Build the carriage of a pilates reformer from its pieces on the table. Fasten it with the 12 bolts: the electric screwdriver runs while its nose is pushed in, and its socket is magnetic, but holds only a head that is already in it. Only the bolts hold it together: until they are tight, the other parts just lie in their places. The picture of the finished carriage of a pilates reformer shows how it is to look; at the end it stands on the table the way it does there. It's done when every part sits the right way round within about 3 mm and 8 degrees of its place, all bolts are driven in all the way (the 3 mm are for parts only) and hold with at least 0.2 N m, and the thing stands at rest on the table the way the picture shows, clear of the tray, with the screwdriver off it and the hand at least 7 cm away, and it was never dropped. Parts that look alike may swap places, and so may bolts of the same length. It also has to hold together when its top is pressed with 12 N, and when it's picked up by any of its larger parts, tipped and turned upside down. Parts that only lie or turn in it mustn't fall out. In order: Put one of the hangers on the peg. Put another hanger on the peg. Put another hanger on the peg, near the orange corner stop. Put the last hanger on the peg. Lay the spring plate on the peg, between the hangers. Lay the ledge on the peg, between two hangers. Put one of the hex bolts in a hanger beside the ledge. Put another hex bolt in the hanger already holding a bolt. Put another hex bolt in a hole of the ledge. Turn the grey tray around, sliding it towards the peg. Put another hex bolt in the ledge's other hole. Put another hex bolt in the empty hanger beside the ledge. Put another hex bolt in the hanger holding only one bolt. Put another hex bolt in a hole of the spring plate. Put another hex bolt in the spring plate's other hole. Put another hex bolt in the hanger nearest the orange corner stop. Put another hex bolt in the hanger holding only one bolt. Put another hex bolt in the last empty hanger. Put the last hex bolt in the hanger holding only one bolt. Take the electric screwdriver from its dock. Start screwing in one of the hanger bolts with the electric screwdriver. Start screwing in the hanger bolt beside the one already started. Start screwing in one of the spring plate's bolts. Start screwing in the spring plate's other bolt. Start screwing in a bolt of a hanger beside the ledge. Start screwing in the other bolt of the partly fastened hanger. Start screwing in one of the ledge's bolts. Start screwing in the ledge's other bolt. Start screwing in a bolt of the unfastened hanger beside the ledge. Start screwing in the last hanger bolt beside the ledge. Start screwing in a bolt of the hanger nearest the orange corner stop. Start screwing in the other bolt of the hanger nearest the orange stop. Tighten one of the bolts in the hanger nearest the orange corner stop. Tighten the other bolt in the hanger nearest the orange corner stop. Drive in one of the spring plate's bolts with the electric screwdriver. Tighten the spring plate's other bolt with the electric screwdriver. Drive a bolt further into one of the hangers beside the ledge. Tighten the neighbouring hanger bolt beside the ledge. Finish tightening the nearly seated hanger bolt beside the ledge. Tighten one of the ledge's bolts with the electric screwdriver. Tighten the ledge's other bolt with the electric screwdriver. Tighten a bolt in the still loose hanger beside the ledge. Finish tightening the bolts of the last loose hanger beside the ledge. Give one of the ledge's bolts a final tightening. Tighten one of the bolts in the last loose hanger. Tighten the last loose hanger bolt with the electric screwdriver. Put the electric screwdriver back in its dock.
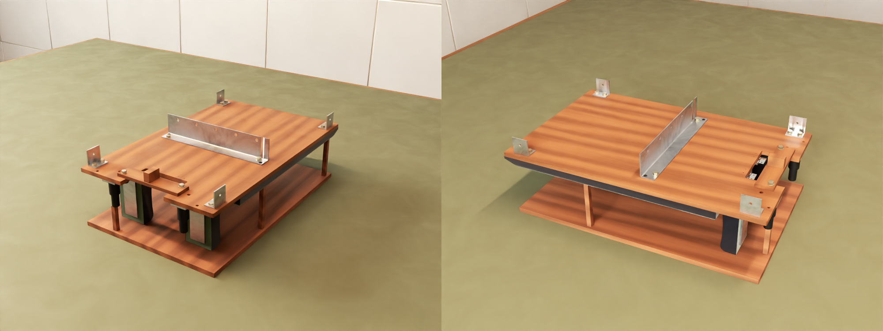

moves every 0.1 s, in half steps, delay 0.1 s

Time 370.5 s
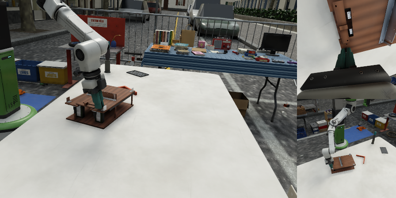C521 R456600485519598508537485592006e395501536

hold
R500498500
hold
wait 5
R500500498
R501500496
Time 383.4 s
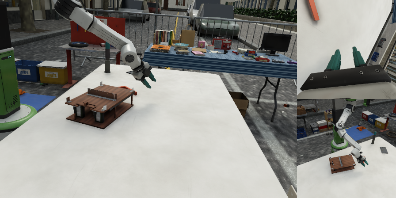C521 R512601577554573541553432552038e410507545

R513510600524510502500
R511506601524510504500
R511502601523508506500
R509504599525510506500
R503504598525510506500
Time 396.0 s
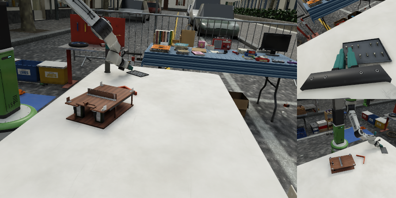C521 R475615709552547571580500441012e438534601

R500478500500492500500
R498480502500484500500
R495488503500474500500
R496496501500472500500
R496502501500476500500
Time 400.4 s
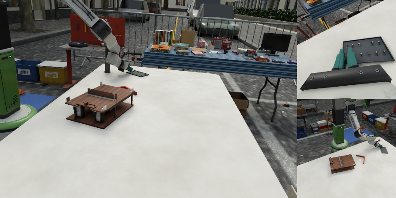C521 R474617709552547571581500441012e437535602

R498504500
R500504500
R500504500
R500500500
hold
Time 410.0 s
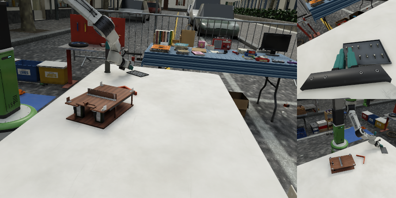C521 R475614709550547572582501443012e441530602

R496510501
R496510501
R498508500
R498508500
R498508500
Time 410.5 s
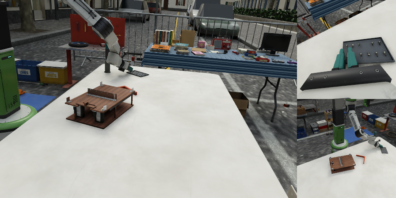C521 R475617709551547572582500443012e439533603

R498506502
R498504502
R498504500
R500506500
hold
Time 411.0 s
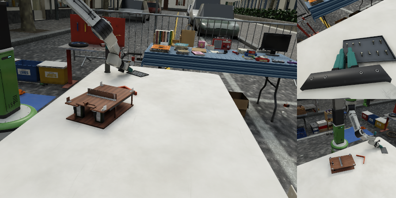C521 R474619709551547572582500443012e438534603

R500498500
hold
hold
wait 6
R500498500
R500496500
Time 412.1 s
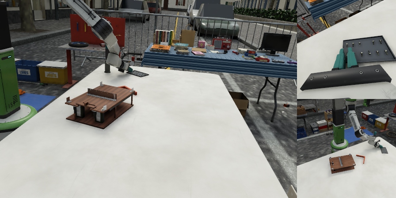C521 R474619709551547572582500443012e438534603

R502496498
R505498495
R507500495
R505498497
R502496498
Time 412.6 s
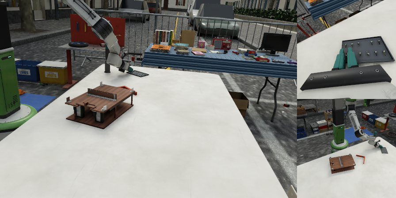C521 R475618708551547572582500443012e438534603

R500492500
R500486500
R498482500
hold
R500496500
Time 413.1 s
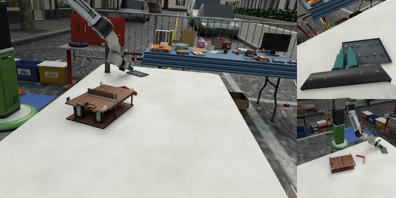C521 R476615708551547572582500443012e440532602

hold
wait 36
R500496500
R498490502
R498482502500496500526
R500478502500492500500
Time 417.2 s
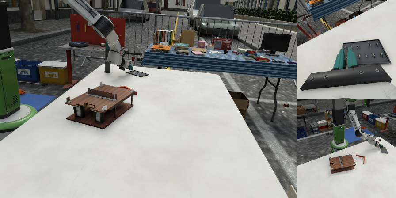C521 R475614708551547572582500443012e440531602

R500478502500484500500
R495488503500474500500
R496498501500472500500
R496502501500476500500
R498502500500482500500
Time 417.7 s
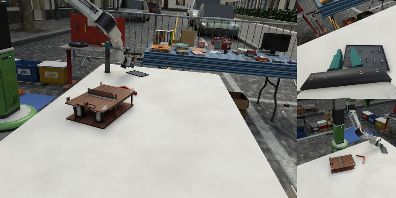C521 R475611709537547580590500457032e443526600

hold
hold
hold
hold
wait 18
R502502500500506500474
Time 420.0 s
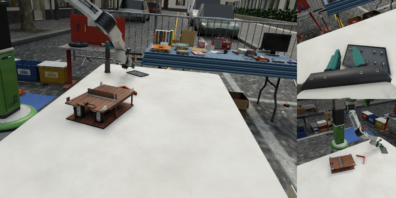C521 R474611709531547583594500465038e443525599

R504506501500518500500
R502508498500526500500
R502508498500528500500
R502508498498524498500e494514513
R500508500
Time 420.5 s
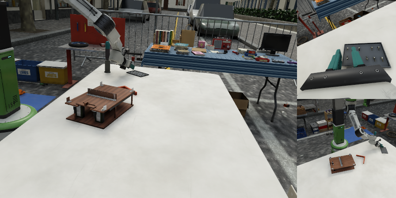C521 R475613709546547575585500448029e442528601

R498510502500502500500
R500510500
R500508500
R498508500
R496510501
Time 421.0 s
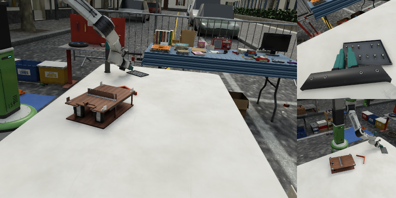C521 R475615709548547574584500445012e440531602

R498510502
R498508502
R498508502
R498506502
R500506500
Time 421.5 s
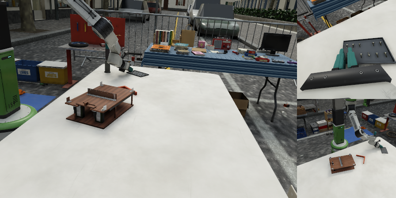C521 R475618709548547574584500445012e439533603

hold
R500504500
R500504500
R500498500
R500498500
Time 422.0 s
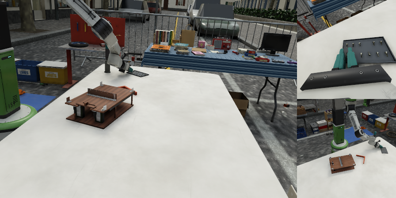C521 R475619709548547574584500445012e438534603

hold
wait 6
R500498500
R500496500
R502498498
R505500497
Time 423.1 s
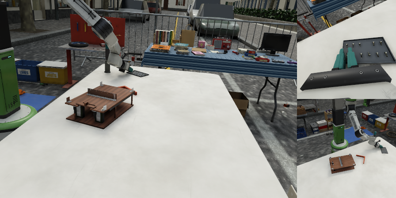C521 R475618709548547574584500445012e439534603

R505500497
R505498497
R502496498
R500492500
R498486500
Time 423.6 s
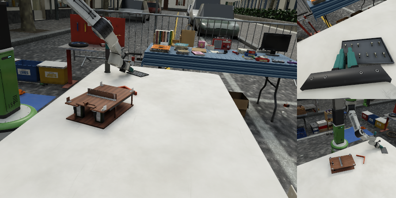C521 R476618708548547574584500445012e439533603

R500482500
R500488500
R500496500
hold
hold
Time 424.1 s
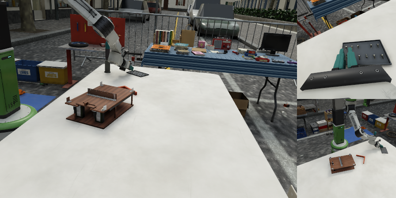C521 R476615708548547574584500445012e440531602

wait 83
R500498500
R500490498
R505482495500502500526
R514476488500504500500
R526476478500506500500
R536486466500508500500
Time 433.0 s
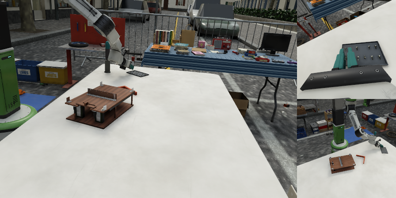C521 R477612707549547573583500444012e442529600

R543498461500510500500
R538504466500510500500
R528502477
R516500489500502500500
hold
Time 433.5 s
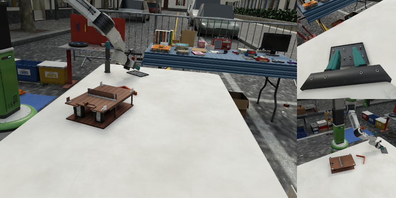C521 R486611699554547569579500438038e441527596

hold
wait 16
R500500500500500500472
R500504500500504500500
R500508500500506500500
R500508500500504500500e497508506
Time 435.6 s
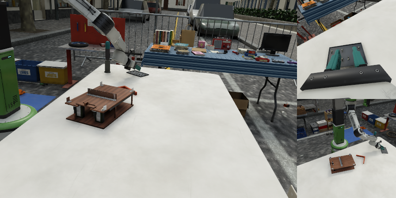C521 R487611698555547569578500438038e441527596

R500508498
R498510498
R498512500
R500512500
R500510500
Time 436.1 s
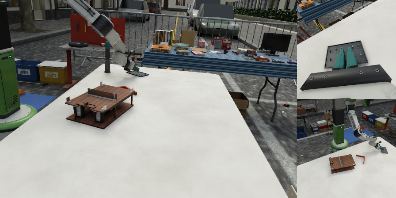C521 R487614698557547567577500436010e440530597

R500510500
R500510502
R500510502
R500510500
R500508498
